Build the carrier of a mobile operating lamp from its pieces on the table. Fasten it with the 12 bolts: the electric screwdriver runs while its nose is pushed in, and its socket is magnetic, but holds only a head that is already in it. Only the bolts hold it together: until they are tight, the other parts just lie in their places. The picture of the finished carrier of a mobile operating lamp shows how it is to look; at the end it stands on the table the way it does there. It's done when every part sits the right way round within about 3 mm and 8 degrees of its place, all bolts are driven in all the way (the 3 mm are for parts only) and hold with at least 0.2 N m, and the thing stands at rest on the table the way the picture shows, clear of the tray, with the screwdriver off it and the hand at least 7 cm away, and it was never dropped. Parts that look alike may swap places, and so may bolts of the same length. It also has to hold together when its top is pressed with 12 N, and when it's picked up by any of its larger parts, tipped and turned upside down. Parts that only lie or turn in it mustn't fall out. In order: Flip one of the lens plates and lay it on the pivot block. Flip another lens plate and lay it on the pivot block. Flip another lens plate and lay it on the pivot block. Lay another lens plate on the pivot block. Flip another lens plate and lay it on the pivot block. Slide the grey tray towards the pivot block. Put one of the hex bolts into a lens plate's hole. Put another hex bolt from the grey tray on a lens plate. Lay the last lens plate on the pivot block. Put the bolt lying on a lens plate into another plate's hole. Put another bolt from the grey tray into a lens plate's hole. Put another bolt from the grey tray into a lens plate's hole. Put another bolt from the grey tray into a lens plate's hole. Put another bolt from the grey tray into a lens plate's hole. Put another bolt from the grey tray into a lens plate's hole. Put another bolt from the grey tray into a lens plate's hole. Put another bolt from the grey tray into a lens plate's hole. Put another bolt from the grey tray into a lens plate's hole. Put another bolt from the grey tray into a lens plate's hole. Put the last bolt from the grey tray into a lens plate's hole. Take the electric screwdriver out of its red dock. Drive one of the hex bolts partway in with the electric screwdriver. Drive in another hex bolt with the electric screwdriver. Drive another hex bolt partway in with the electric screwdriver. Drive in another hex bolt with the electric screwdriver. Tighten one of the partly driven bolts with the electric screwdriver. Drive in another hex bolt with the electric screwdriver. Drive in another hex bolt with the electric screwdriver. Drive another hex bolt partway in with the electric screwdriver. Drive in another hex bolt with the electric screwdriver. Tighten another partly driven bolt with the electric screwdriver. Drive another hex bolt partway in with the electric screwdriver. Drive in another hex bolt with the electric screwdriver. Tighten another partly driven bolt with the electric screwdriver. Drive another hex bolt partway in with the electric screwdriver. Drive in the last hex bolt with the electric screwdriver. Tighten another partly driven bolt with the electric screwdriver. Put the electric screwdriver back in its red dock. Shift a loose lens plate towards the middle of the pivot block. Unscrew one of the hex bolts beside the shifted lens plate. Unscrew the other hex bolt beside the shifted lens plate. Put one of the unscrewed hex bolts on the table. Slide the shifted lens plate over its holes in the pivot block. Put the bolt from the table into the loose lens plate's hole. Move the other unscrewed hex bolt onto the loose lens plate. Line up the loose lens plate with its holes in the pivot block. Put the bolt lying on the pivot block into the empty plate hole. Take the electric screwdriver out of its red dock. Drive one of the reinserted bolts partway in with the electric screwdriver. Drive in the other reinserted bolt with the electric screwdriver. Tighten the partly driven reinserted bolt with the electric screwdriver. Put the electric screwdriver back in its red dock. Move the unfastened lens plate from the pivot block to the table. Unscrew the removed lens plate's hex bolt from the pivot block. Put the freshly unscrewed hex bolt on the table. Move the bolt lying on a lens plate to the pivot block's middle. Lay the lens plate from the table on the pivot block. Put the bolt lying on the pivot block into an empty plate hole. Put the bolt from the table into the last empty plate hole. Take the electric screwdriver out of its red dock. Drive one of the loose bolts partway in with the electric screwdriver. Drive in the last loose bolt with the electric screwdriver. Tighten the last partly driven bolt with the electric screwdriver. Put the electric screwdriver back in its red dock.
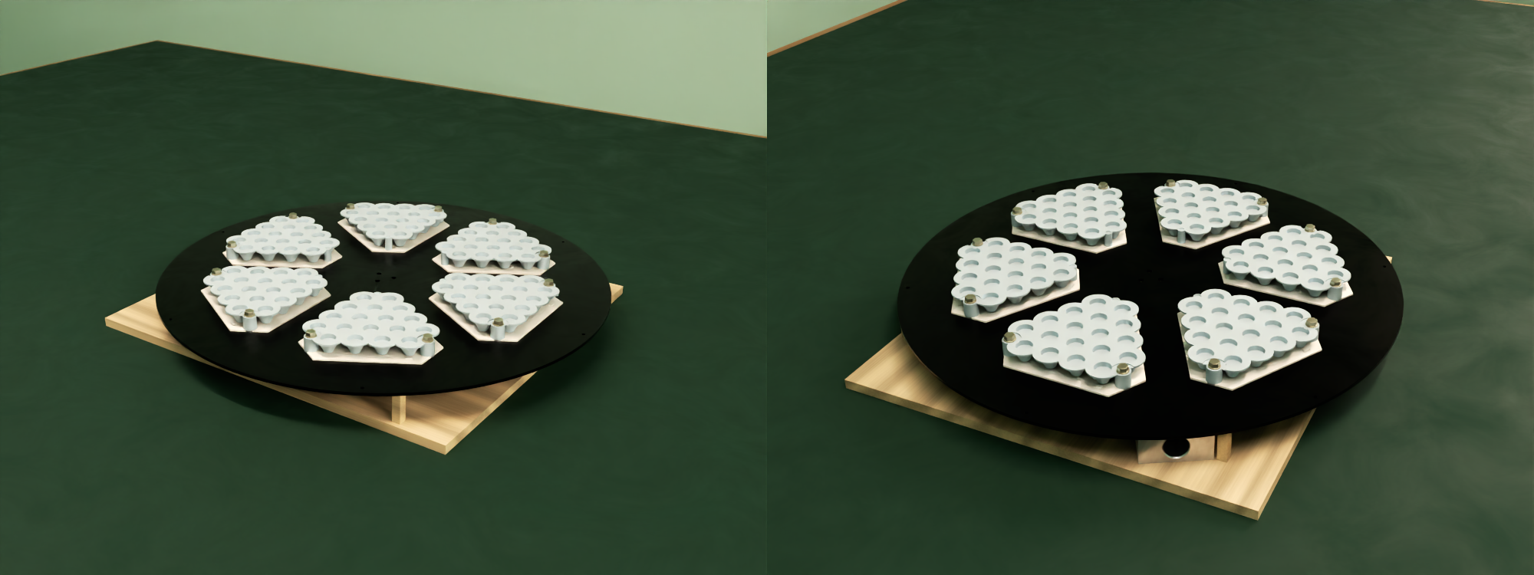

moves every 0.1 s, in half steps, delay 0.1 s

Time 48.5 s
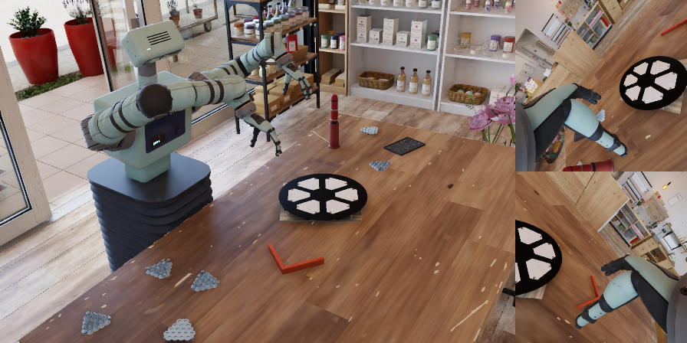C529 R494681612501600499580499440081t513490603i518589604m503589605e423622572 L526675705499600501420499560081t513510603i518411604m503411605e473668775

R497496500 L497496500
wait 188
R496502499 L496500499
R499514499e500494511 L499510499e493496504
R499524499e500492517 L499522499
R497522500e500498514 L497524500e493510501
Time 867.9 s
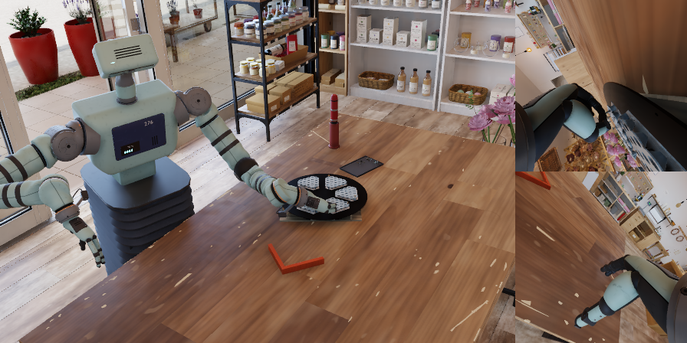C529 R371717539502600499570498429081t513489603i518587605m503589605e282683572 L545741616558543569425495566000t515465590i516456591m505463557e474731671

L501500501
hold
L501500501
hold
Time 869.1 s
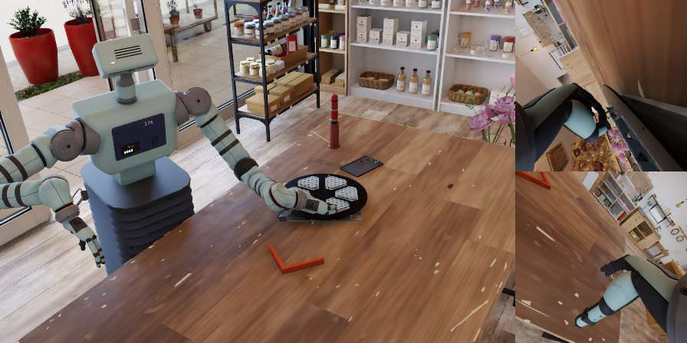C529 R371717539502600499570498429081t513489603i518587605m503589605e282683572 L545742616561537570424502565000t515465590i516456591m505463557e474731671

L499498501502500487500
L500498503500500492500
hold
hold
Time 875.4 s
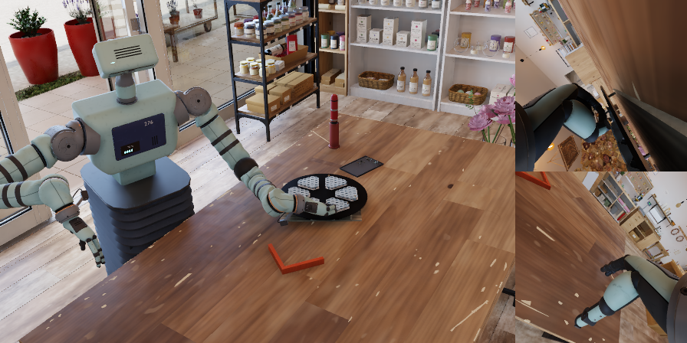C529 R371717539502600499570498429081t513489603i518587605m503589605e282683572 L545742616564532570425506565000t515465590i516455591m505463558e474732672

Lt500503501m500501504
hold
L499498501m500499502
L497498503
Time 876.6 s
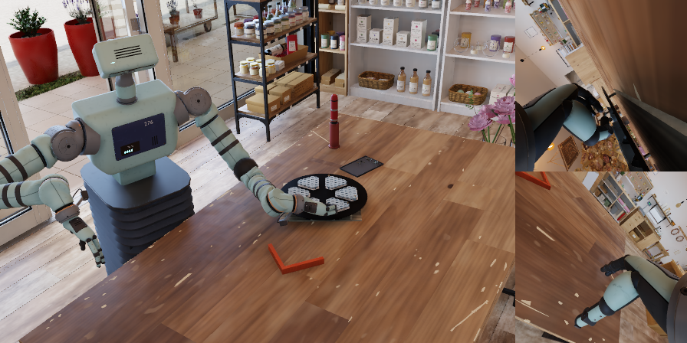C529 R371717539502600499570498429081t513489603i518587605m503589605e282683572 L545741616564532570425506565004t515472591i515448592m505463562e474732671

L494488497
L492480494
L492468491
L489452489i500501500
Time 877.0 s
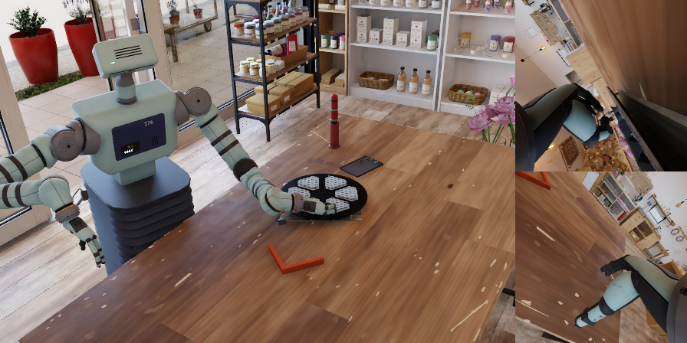C529 R371717539502600499570498429081t513489603i518587605m503589605e282683572 L543738614564532570425506565004t515473591i515448592m505463562e473731670

L492448491497496503500t499505500i499495500e504486476
L500454497491490506500t499511500i499490499
L508464503486484508500t498515501i498484499
L515480510480480511500t499516504i499483504
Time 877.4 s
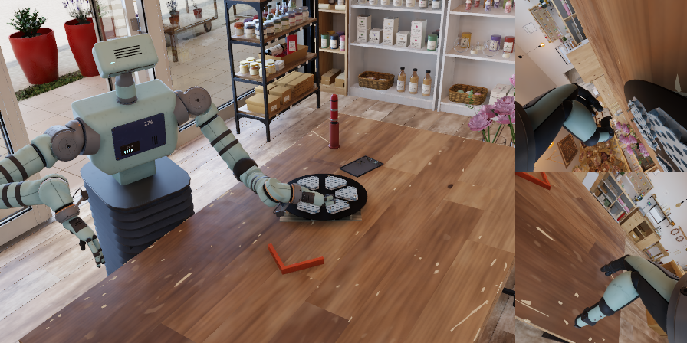C529 R371717539502600499570498429081t513489603i518587605m503589605e282683572 L543729613559537572421506561014t514479591i514442592m505463562e474728664

L517490514477478514500t499516509i499482511
L518492516477476514500t500516512i500482513
L518494516476476512500t502519509i500484507
L520496514476476512500t501514504
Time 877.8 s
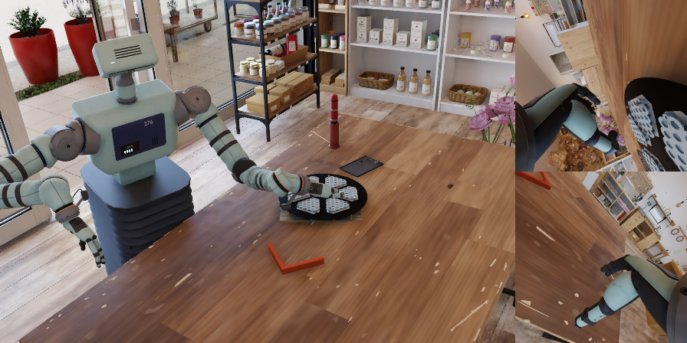C529 R371717539502600499570498429081t513489603i518587605m503589605e282683572 L547727616541555573411507545047t513499602i513417604m505463562e473725658

L520494514477476514500t499508500i500497499
L520492514476478512500
L521492516476478510500
L521490516474478505500
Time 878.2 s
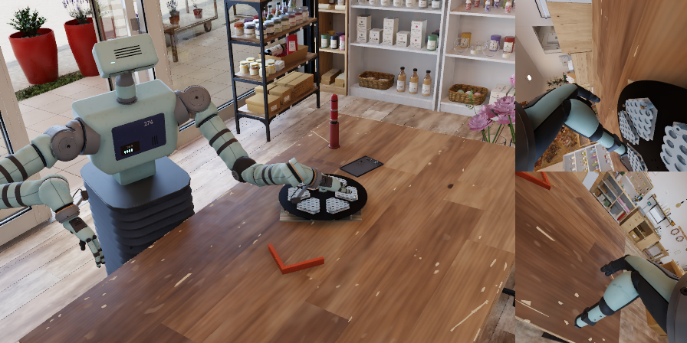C529 R371717539502600499570498429081t513489603i518587605m503589605e282683572 L551727619522571567404505527059t513510603i513414605m505463562e475720652

L518488516473476504500
L517488517473476504500
L518488519473478501500
L518486519473478501500
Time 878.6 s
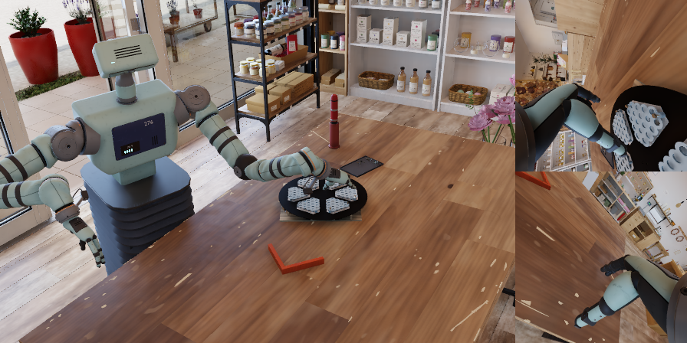C529 R371717539502600499570498429081t513489603i518587605m503589605e282683572 L555726622508584554400505508059t513510603i513414605m505463562e476716650

L518488519473476501500
L517490514475476503500
L517490514473476501500
L515492516473478498500
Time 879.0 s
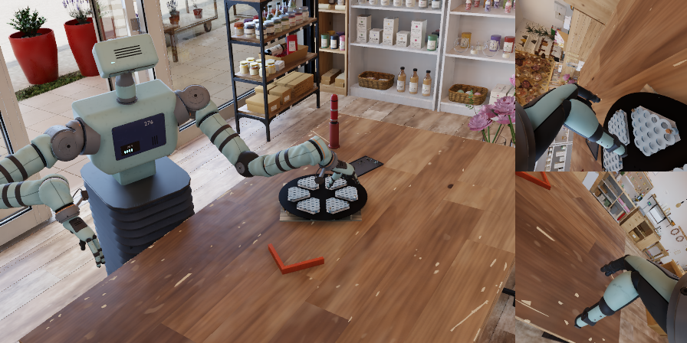C529 R371717539502600499570498429081t513489603i518587605m503589605e282683572 L558724626499593536401503489059t513510603i513414605m505463562e478712648

L517496517473478495500
L517502517473476493500e508500509
L515504516475476491500
L514504517475478491500
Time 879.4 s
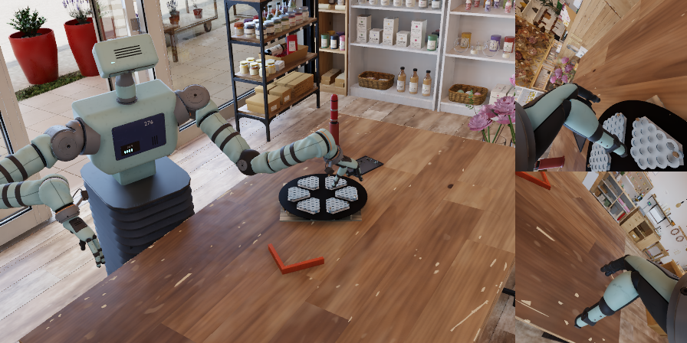C529 R371717539502600499570498429081t513489603i518587605m503589605e282683572 L562725629498599515405503470059t513510603i513414605m505463562e479713649

L514504517475478491500
L513504516476476490500
L513504516476476490500
L513506516476478490500
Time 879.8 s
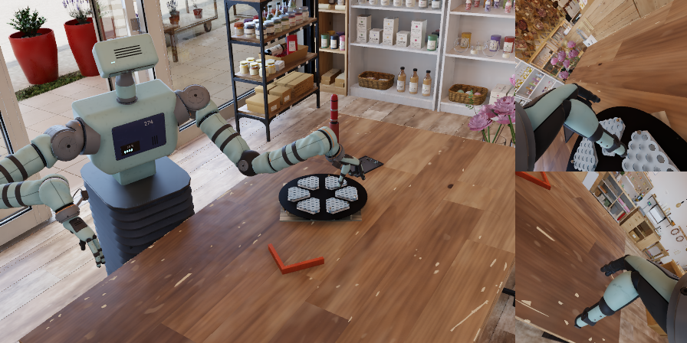C529 R371717539502600499570498429081t513489603i518587605m503589605e282683572 L565727632504600496412502453059t513510603i513414605m505463562e479714650

L508504514482482493500
L504502510487488496500
L503500506492494497500
hold
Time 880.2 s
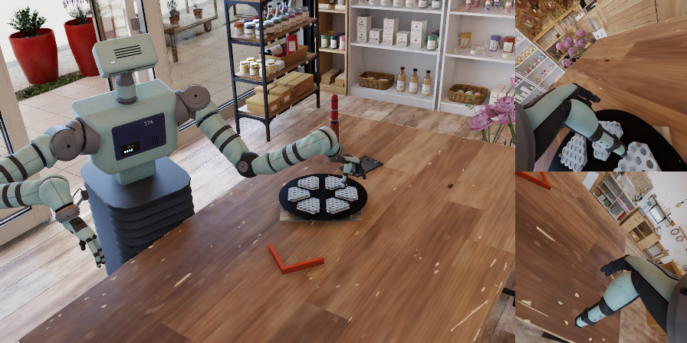C529 R371717539502600499570498429081t513489603i518587605m503589605e282683572 L567728634510598484418499443059t513510603i513414605m505463562e478716651

hold
L499496501
hold
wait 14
B500501503
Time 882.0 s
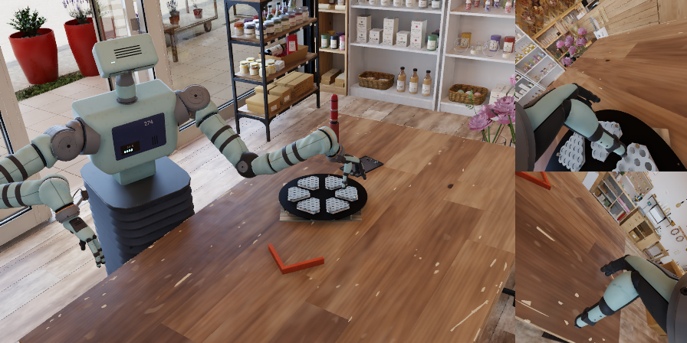C529 R371717539502600499570498429081t513489603i518587605m503589605e282683572 L567728634511598483418499443059t513510603i513414605m505463562e478716651

B501507515
B502515532
B503521547
B503526558
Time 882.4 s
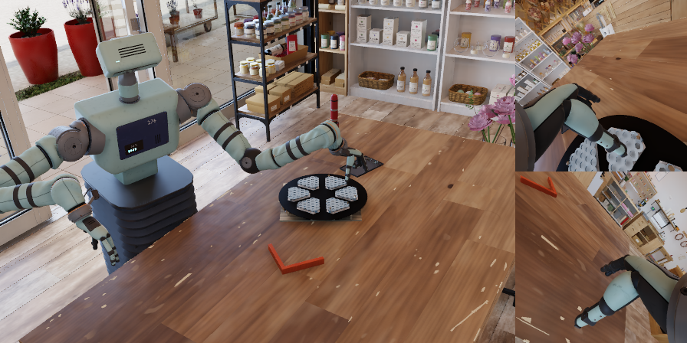C529 R388717542502600499576498436081t513489603i518587605m503589605e298683567 L575728654513598485424500435059t513510603i513414605m505463562e485716664

B503528563
B503527561
B503524553
B503519542
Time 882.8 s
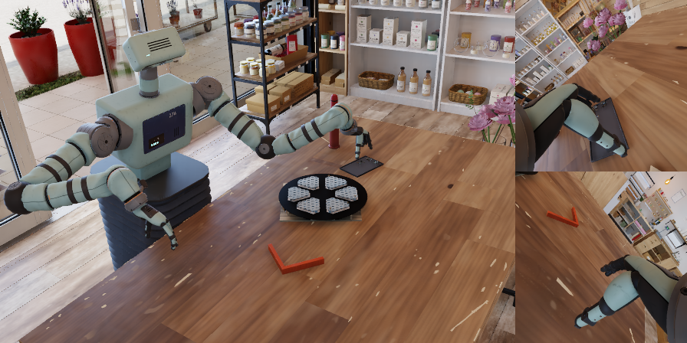C529 R424717554502600499587498450081t513489603i518587605m503589605e328683561 L586728698515598487437499423059t513510603i513414605m505463562e495716690

B502511526
hold
hold
hold
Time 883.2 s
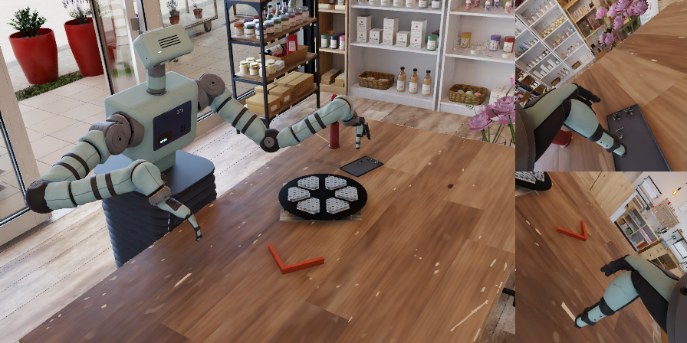C529 R432717557502600499589498455081t513489603i518587605m503589605e337683560 L587728709515598487440499420059t513510603i513414605m505463562e497716697

hold
hold
hold
hold
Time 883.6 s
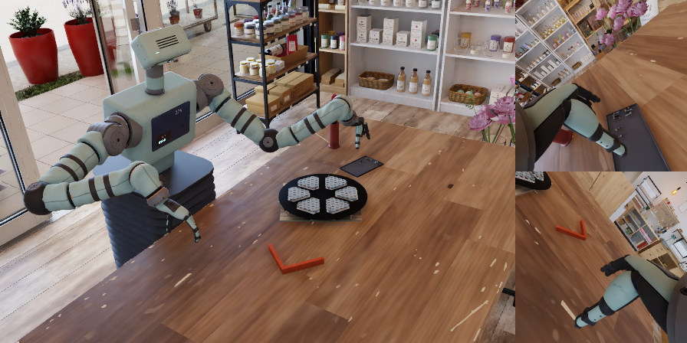C529 R431717557502600499589498454081t513489603i518587605m503589605e337683560 L587728708515598487440499420059t513510603i513414605m505463562e497716697

hold
hold
hold
hold
Lt500499500i500499500
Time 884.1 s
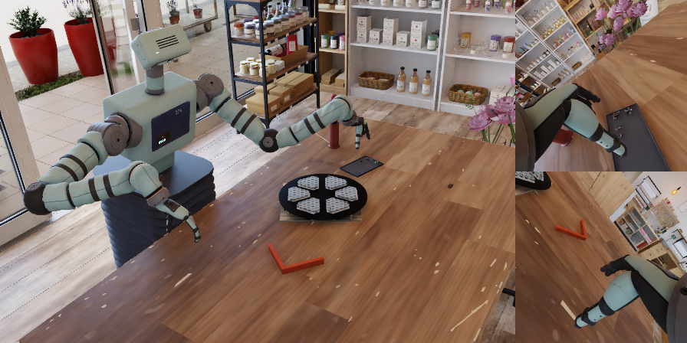C529 R431717557502600499589498454081t513489603i518587605m503589605e336683560 L587728708515598487440499420059t513510603i513414605m505463562e497716697

Lt501488502i499509502
Lt503465494i500527503
Lt504456474i501537501
Lt504465464i502535498
Lt503484469i502522497
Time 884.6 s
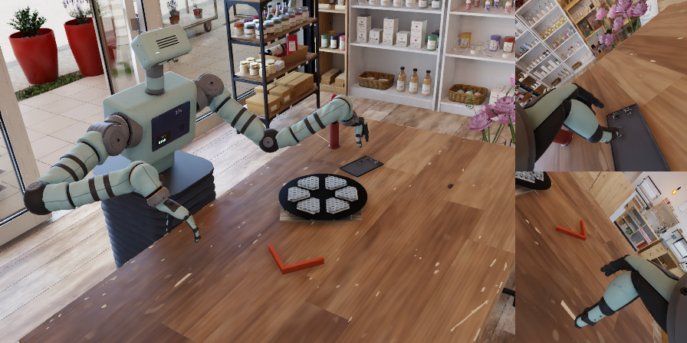C529 R431717557502600499589498454081t513489603i518587605m503589605e336683560 L587728708516598488440499420005t516471593i513443608m505463562e497716697

Lt501497485
Lt500499495i501506499
Lt500500497i500502499
hold
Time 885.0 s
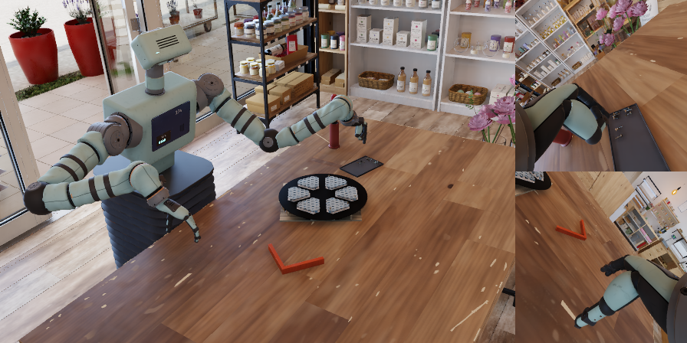C529 R431717557502600499589498454081t513489603i518587605m503589605e336683560 L587728708515598487440499420000t518462570i515459605m505463562e497716697

L499498501
L499506501
L499514501i500499501
L500528503
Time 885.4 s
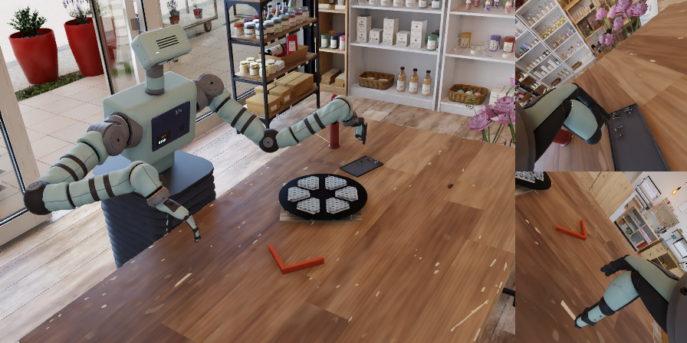C529 R431717557502600499589498454081t513489603i518587605m503589605e336683560 L587729708516598487440499420000t518463568i515462604m505463562e497717697

L503540503
L503544503
L501542504i500499500
L500532503
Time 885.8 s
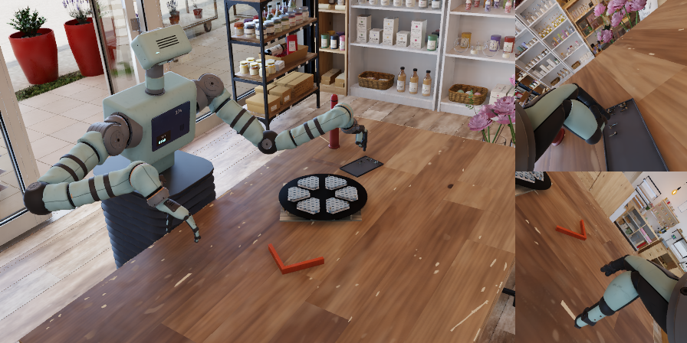C529 R431717557502600500589498454081t513489603i518587605m503589605e336683560 L588739708515598488440499420000t518463568i515461604m505463562e495720700

L499518501
L497508500i500501500
Li500502500
Li500501500
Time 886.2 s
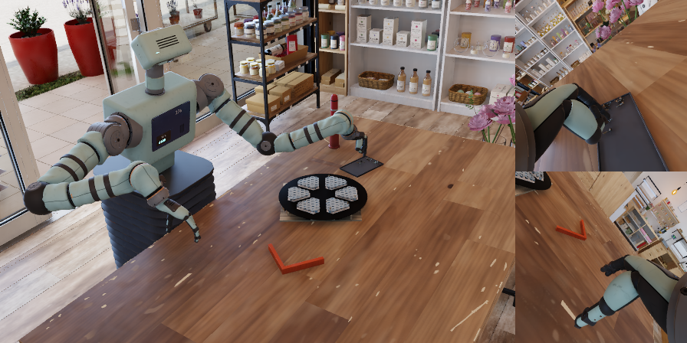C529 R431717557502600499589498454081t513489603i518587605m503589605e336683560 L588743708515598488440499420000t518463568i515460604m505463562e495721700

Li500499500
hold
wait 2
Li500499501
hold
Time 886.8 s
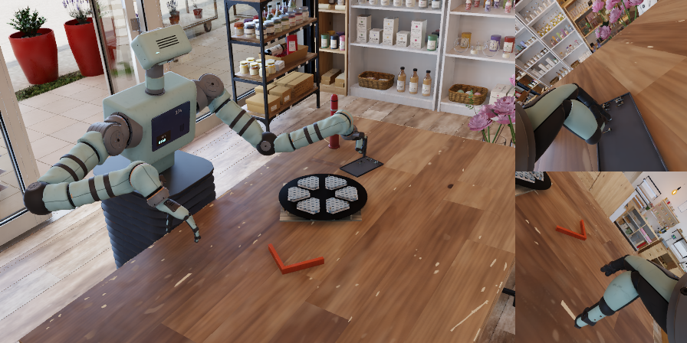C529 R431717557502600499589498454081t513489603i518587605m503589605e336683560 L588743708516598488440499420000t518463567i515462604m505463562e495721700

hold
Li499499500
hold
hold
Li500501500
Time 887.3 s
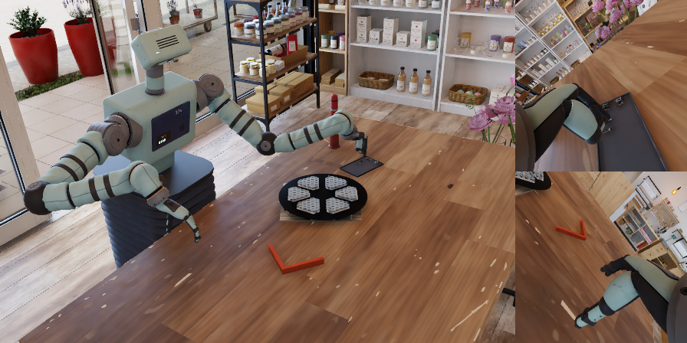C529 R431717557502600499589498454081t513489603i518587605m503589605e336683560 L588743708516598488440499420000t518463567i515460604m505463562e495721700

hold
Li500501500
Li500499500
hold
hold
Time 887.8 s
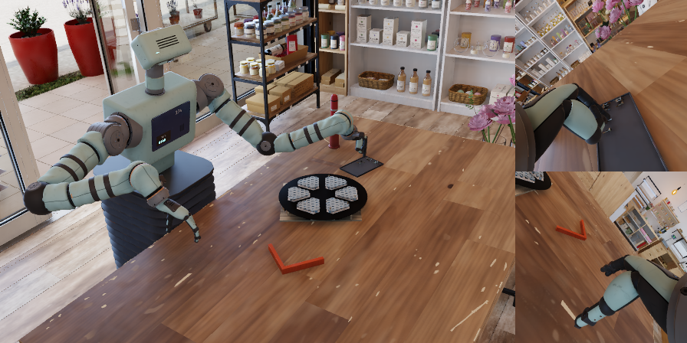C529 R431717557502600499589498454081t513489603i518587605m503589605e336683560 L588743708516598488440499420000t518463567i515462604m505463562e495721700

hold
Li500499501
hold
hold
Li500499500
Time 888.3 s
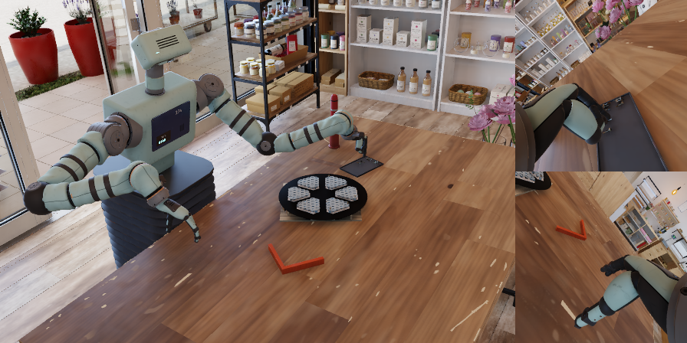C529 R431717557502600499589498454081t513489603i518587605m503589605e336683560 L588743708516598488440499420000t518463567i515461604m505463562e495721700

hold
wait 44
L500500503
L500504503
L500512503
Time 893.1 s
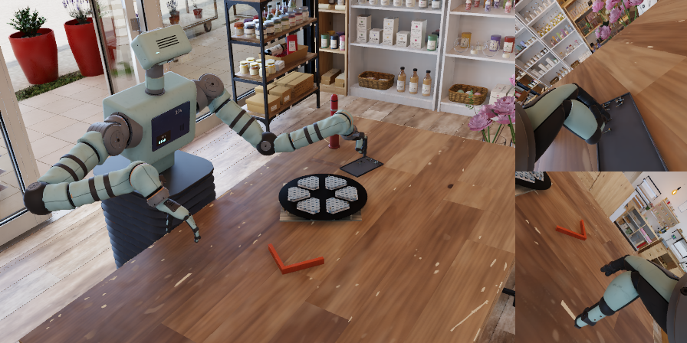C529 R431717557502600500589498454081t513489603i518587605m503589605e336683560 L588743708516598487440499420000t518463567i515460604m505463562e495721701

L499518504
L499518504
L500514503
L499506504
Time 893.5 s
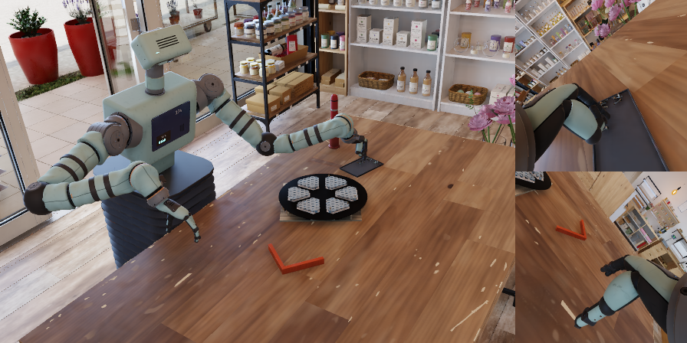C529 R431717557502600500589498454081t513489603i518587605m503589605e336683560 L588747709515598488440499420000t518463567i515460604m505463562e494722702

hold
L499498501
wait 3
L499498501
L499500501
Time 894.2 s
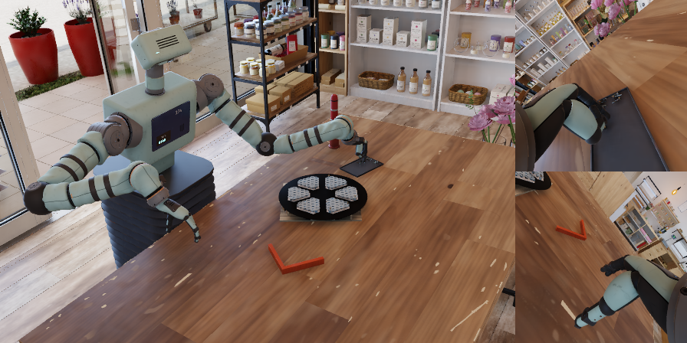C529 R431717557502600499589498454081t513489603i518587605m503589605e336683560 L588748709516598488440499420000t518463567i515460604m505463562e494722702

L499502501
L499504501
L499506501
L497506503
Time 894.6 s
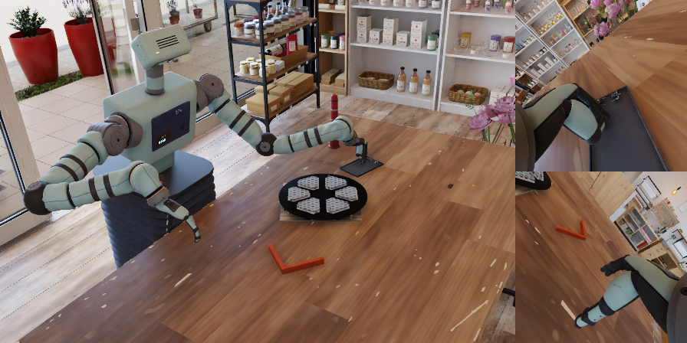C529 R431717557502600499589498454081t513489603i518587605m503589605e336683560 L588750709516598488440499420000t518463567i515460604m505463562e494722702

L497504503
L499504501
L499498501i499497501
hold
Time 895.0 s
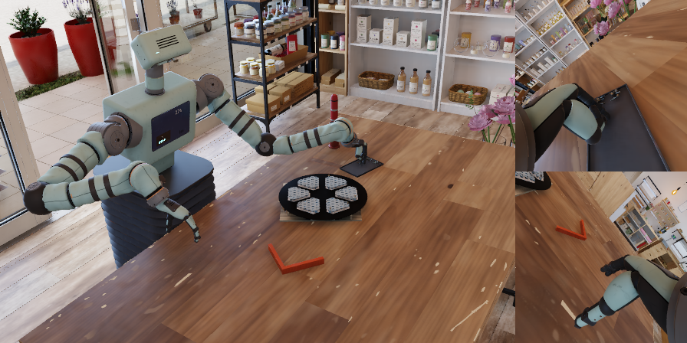C529 R431717557502600499589498454081t513489603i518587605m503589605e336683560 L588750709516598488440499420000t518463567i515460604m505463562e493723703

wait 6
L500498503
L499498504
L496498507
L494498508
L493498510
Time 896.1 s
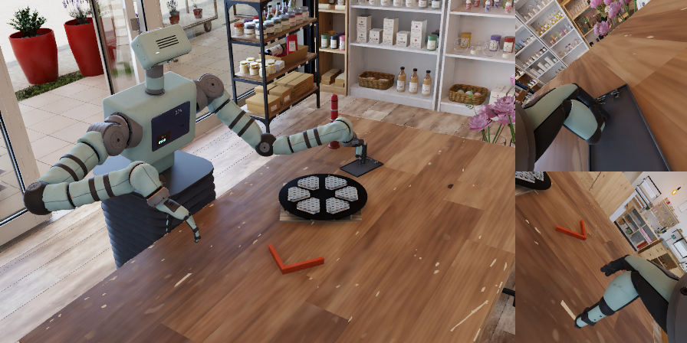C529 R431717557502600500589498454081t513489603i518587605m503589605e336683560 L588750710516598487440499420000t518463567i514459605m505463562e493723703

L491496508i500499500
L490496507
L490498507499502501500i500502499
L491498506i500501500
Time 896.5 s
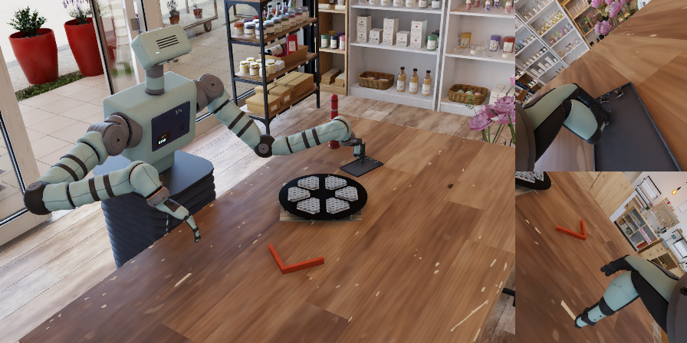C529 R431717557502600499589498454081t513489603i518587605m503589605e336683560 L586750711515598487440499420000t518463567i514458605m505463562e492725703

L491498503i500500501
L490498501i500500501
L492498500
L492498497i500502499
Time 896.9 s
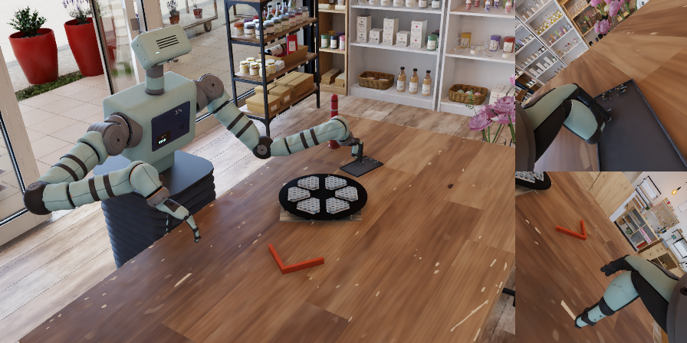C529 R431717557502600499589498454081t513489603i518587605m503589605e336683560 L584750711515598487439498420000t518463567i514458605m505463562e490726703

L490498496i500502499
L490500496i500501500
L490498496i500501500
L490498496
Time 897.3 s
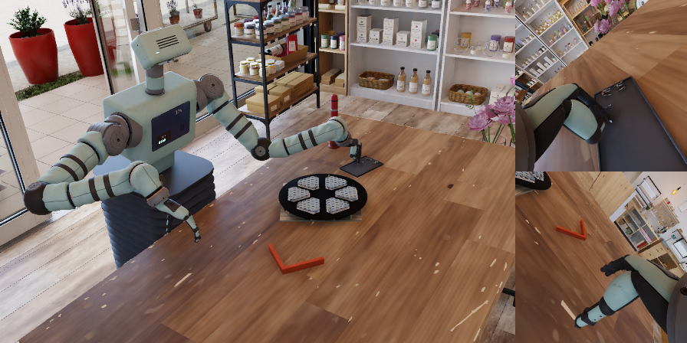C529 R431717557502600499589498454081t513489603i518587605m503589605e336683560 L583750710515598487439499420000t518463567i514460605m505463562e488727701

L492498494i500500501
L490498493
L489498494
L490496496
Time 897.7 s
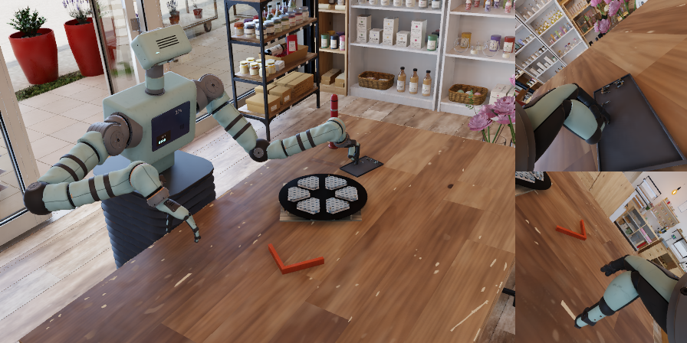C529 R431717557502600499589498454081t513489603i518587605m503589605e336683560 L581751709515598487439499420000t518463567i515461604m505463562e487728700

L494496497
L496496499
hold
hold
